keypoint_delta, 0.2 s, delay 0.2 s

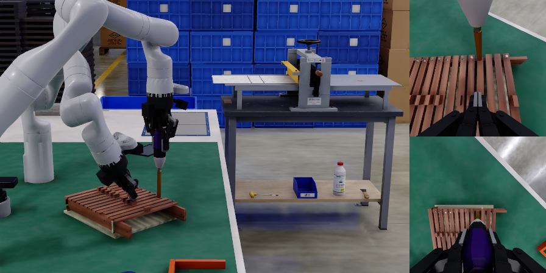R -125 452 1734, -1 100 2, 68 2 -74, 34. L -205 580 1668, 34 85 41, 68 9 -73, 0. Camera 669, 0 24 97, 100 0 0

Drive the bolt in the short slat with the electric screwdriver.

R495506502508502488494500503 L500503501502500496496499503
